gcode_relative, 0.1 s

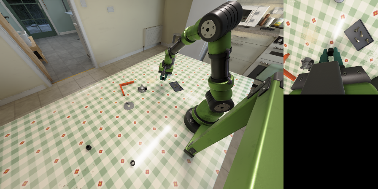R 368 -103 90, 15 -14 -98, -83 -55 -5, 20. Camera 38 445 547, 50 -47 -73, -69 -73 0

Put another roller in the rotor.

G91 G1 X14.5 Y18.7 Z-2.0 A-0.9 B-0.4 C2.2 S0.0
